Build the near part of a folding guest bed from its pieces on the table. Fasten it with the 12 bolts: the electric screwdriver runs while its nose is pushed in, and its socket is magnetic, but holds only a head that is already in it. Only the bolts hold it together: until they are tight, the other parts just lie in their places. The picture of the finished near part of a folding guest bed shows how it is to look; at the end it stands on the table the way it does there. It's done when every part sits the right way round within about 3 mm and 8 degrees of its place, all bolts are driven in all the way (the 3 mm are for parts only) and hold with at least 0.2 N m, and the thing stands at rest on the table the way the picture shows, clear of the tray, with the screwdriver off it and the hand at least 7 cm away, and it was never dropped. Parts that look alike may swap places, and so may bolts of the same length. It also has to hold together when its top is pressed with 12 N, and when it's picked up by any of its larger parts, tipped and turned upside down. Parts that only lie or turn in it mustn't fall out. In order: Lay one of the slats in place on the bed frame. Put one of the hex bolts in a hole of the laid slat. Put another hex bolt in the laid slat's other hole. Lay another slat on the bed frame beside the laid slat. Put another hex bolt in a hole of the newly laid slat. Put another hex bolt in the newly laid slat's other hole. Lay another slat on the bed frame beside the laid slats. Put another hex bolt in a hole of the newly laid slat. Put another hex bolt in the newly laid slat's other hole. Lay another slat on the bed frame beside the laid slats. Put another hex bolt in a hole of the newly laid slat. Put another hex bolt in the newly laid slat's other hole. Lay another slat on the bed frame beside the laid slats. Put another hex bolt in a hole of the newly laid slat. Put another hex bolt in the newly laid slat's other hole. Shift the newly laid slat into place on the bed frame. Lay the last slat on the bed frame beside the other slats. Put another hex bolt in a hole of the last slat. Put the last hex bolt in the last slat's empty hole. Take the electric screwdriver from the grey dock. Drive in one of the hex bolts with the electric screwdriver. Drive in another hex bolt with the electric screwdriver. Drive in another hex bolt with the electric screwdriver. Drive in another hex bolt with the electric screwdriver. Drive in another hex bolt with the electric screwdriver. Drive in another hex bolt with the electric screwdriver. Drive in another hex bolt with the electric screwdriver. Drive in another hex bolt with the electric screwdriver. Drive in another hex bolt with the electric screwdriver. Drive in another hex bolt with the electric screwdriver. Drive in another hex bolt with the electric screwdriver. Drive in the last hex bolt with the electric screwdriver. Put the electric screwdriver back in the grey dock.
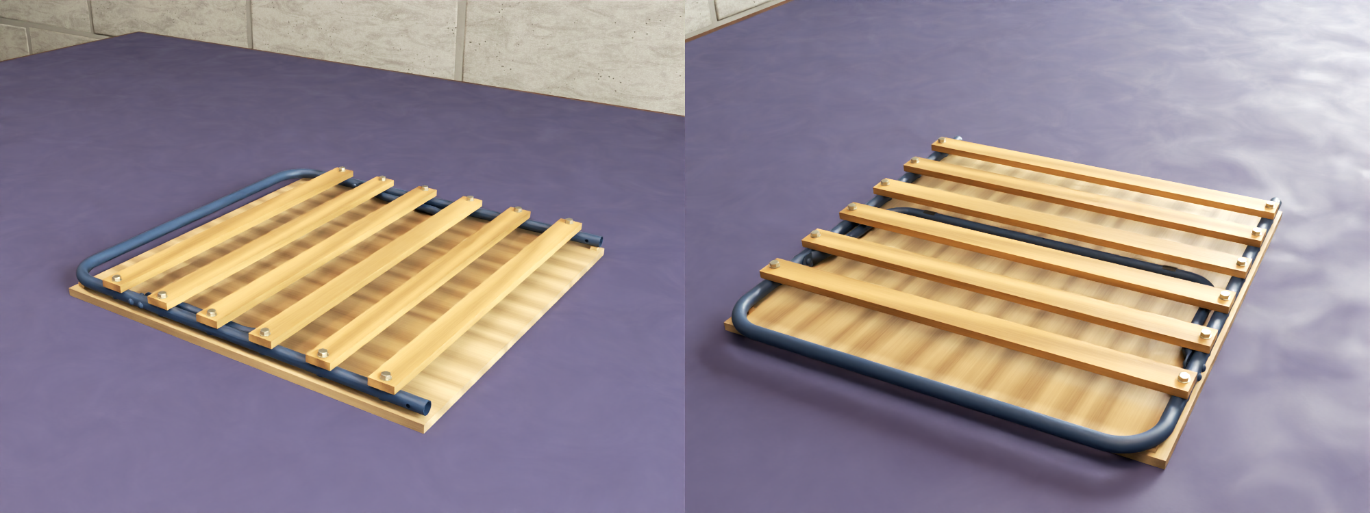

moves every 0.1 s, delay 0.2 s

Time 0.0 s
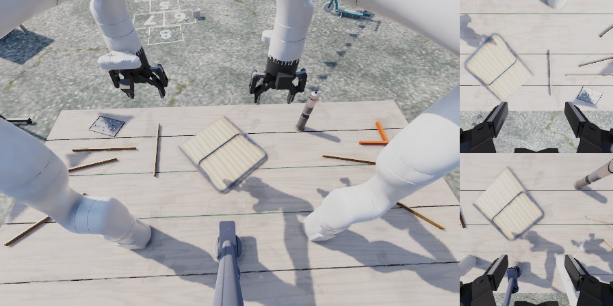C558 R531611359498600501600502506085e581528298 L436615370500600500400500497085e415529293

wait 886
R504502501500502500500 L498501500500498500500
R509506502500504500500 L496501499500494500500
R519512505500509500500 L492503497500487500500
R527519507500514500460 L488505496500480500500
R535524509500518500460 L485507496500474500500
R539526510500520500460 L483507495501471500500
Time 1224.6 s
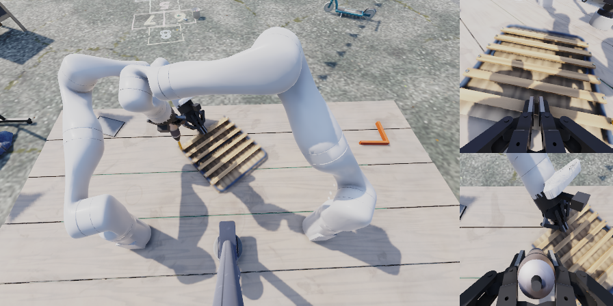C558 R444656375496590544600501506037e520557330 L468696396555567450438492422007e386603380

hold
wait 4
R500502500
R500503500
R500505500
R500506500
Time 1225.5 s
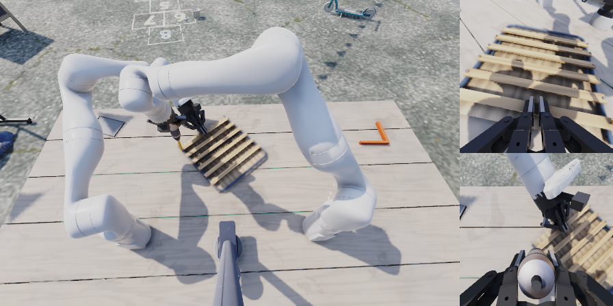C558 R444656375496590544600501506037e520557330 L468696396555567450438492422007e386603380

hold
hold
hold
hold
R500505500
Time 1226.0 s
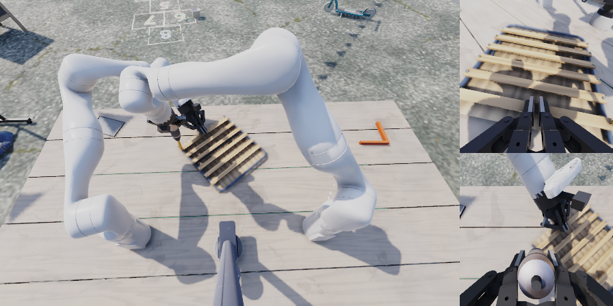C558 R444657375496590544600501506037e519558330 L468696396555567450438492422007e386603380

hold
hold
hold
hold
hold
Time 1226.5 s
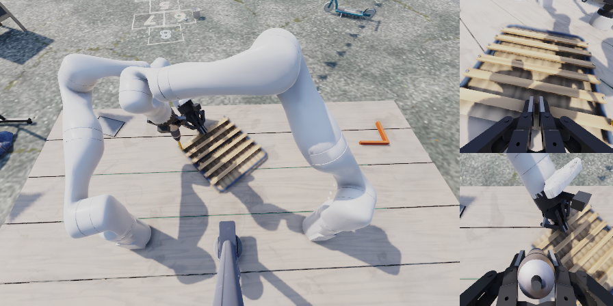C558 R444657375496590544600501506037e519558330 L468696396555567450438492422007e386603380

hold
hold
L500502500
R500505500 L500504501
L499505501
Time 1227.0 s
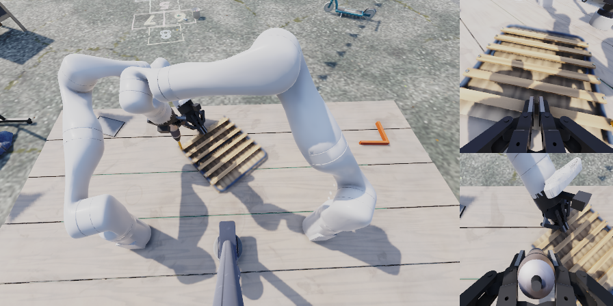C558 R444657375496590544600501506037e519558330 L468696396555567450438492422007e386603380

L498506500
hold
hold
hold
hold
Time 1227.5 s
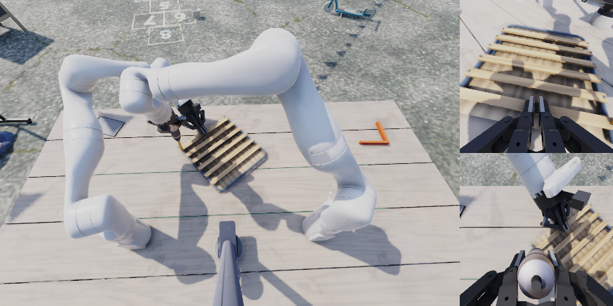C558 R444657375496590544600501506037e519558330 L468696397555567450438493422007e386604380

hold
R500505500
hold
hold
hold
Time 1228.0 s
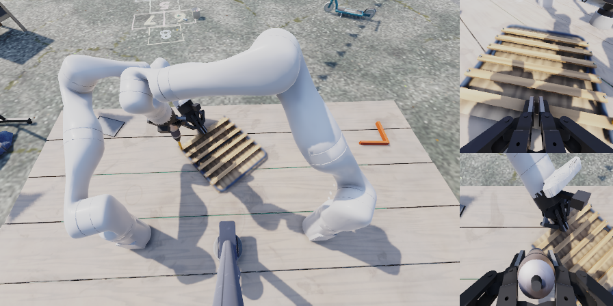C558 R444657375496590544600501507037e519558330 L468696397556566450438493422007e386604380

hold
hold
R500505500
hold
hold
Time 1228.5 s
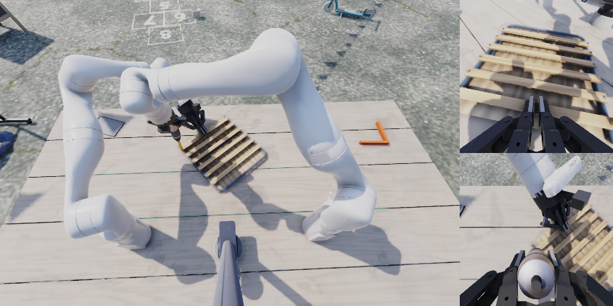C558 R444658375496590544600501506037e519558330 L468696397556566450438493422007e386604380

hold
hold
R500505500
hold
hold
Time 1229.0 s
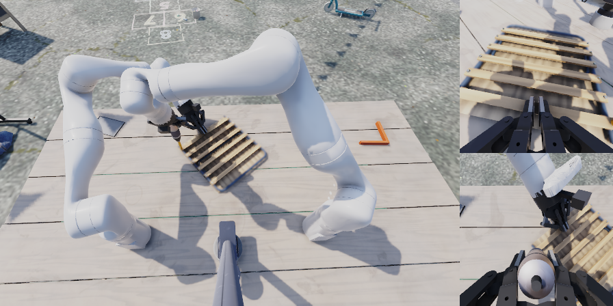C558 R444658375496590544600501506037e519558330 L468696397556566450438493422007e386604380

hold
hold
hold
hold
hold
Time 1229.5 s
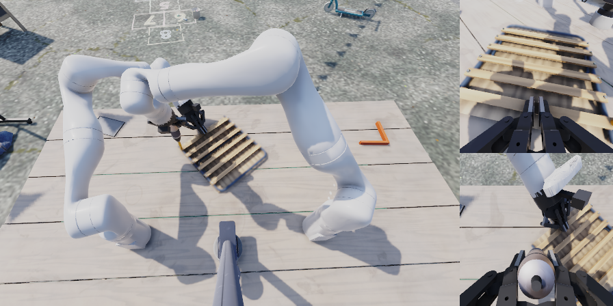C558 R444658375496590544600501506037e519558330 L468696397556566450438493422007e386604380

hold
R500505500
hold
hold
hold
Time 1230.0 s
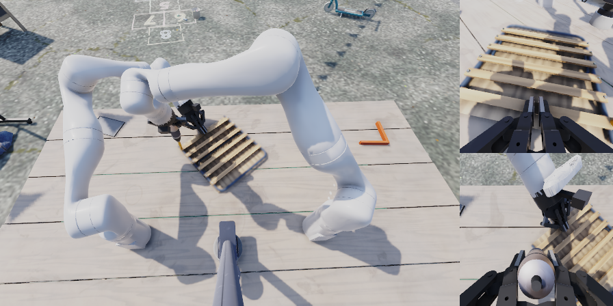C558 R444658375496590544600501506037e519558330 L468696397556566450438493422007e386604380

hold
hold
R500504499
hold
hold
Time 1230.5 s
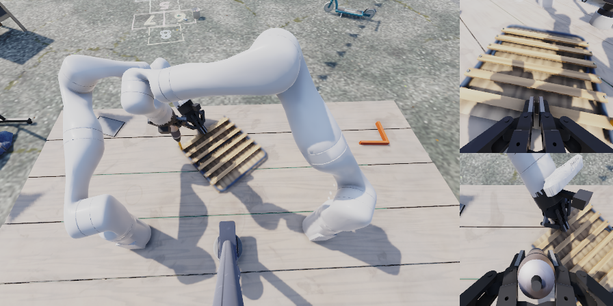C558 R444658375496590544600501507037e519558330 L468696397556566450438493422007e386604380

hold
hold
hold
hold
hold
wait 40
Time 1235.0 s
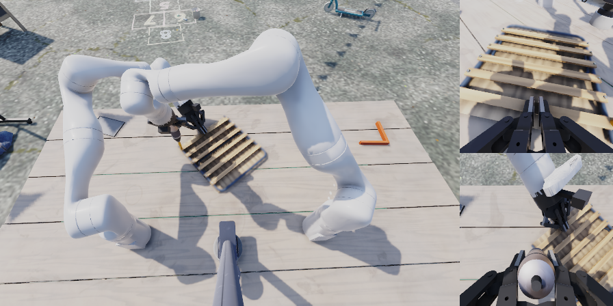C558 R444658375496589544600501506037e519558330 L468696397556566450438493422007e386604380

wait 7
R500503500
R500500500
R500497500
R500495500
R501492499 L499505499
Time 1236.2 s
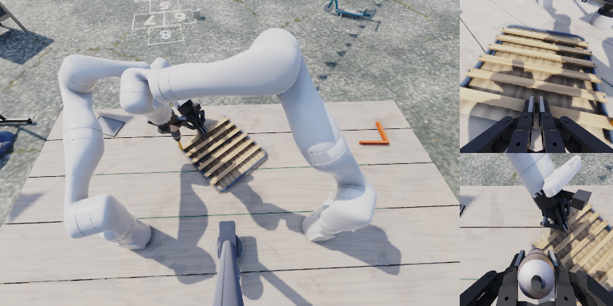C558 R444657375496590544600501506037e519558330 L468696397556566450438493422007e386604380

R502486499 L499503499
R507480498 L501500497
R520477495500498499500 L503497495
R533483491500496500500 L506496492
R542486489500494500500 L511495490
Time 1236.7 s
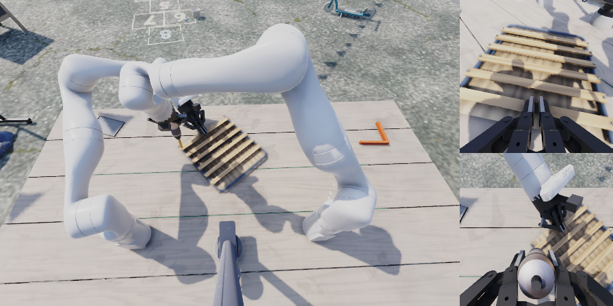C558 R448652374496589545600501507037e524553328 L468696396555567450438492422007e386603380

R546487491500493500500 L513497485
R549490495499493500500 L515499483
R550491499499492500500 L511501487
R551491506499492500500e548479484 L507502493
R550493513500491499500 L502503497
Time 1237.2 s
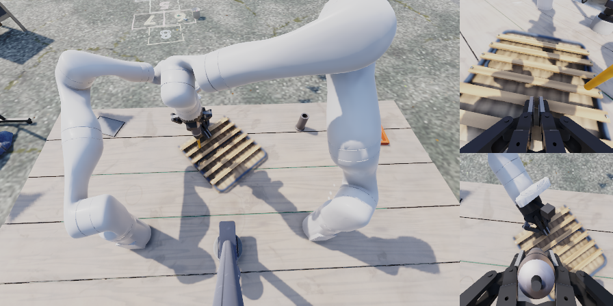C558 R472646371490589544598502520037e548539322 L475695389555567450438492422007e387599379

R545495521500491499500 L500504500
R537498526500490500500 L500505500
R529499531500491500500 L500504501
R523499536499492500500 L500505501
R515499542500492500500
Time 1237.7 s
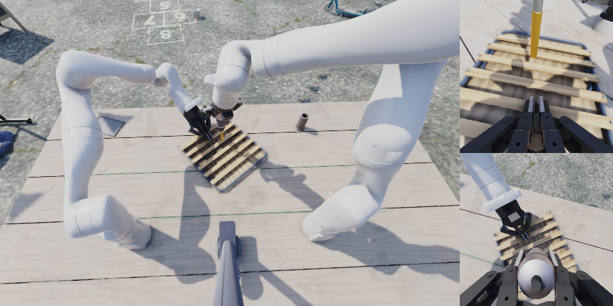C558 R494645382483589542593501537037e566533319 L475696388555567450438493422006e388600379

R510502549500492500500
R503504552500492500500 L499505500
R500504552500493500500
R497504548501494500500
R496505542501495501500
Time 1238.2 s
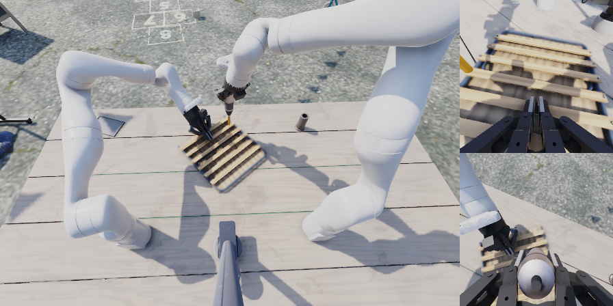C558 R498647406477590538587501550037e571539335 L475696389555567450438493422006e387600379

R494505532501496501500
R495506523
R496505512500499500500
R498505505
R499503501
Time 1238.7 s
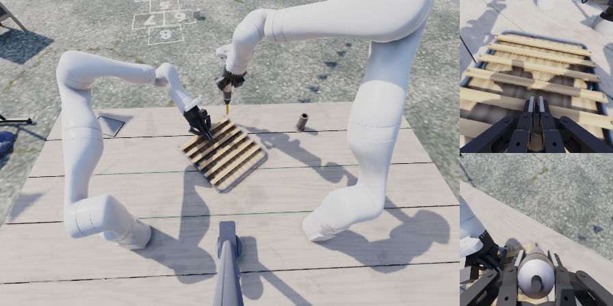C558 R496650422475589537584501555037e570546348 L475696389555567450438493422006e387600379

hold
hold
hold
hold
hold
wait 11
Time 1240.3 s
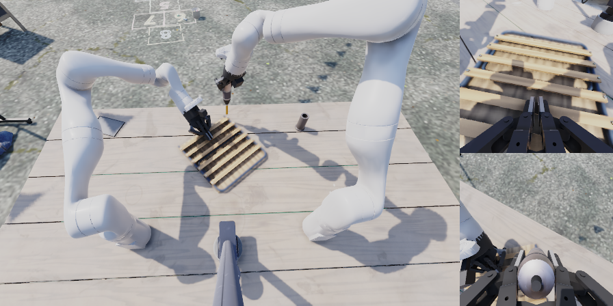C558 R496651422475589537584501555037e570546348 L475696389555566450438493422006e387601379

hold
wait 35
R501500499
R503504497
R504507496
R503508497
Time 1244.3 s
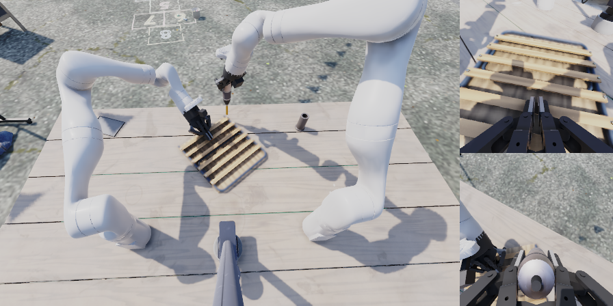C558 R496652421475590537584501555037e570546348 L475696389555566450438493422006e387601379

R500505499
R499504500
R499502500
R500501501
R500501500
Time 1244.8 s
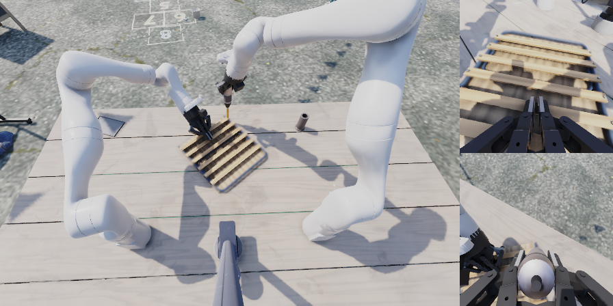C558 R497655421475590537584501555037e570547349 L475696389555566450438493422006e387601379

hold
R501501499
R501501499
R501501499
R501501499
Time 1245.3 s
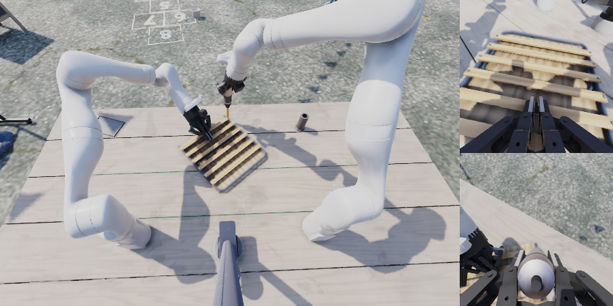C558 R497656421474589537584501555037e570547349 L475696389555566450438493422006e387601379

R501502499
R500503500
R500504500
hold
R500502499
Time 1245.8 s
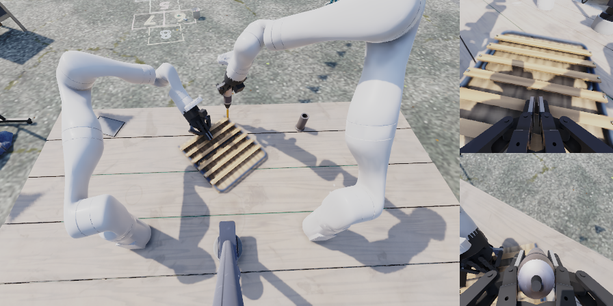C558 R497656421474589537584502555037e570547349 L475696389555566450438493422006e387601379

R500498500
R500497500
R499497500
hold
R499497501
